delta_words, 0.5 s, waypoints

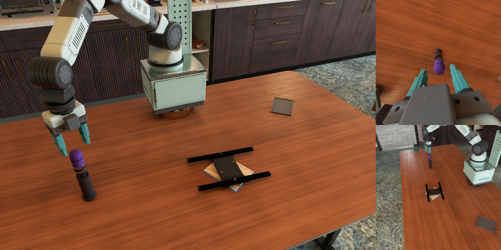R -328 504 588, 0 100 -1, -69 -1 -73, 59. Camera 1505, 0 59 80, 100 1 0

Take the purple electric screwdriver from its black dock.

R left 13 down 2 away 11 tipaway 1 cw 1
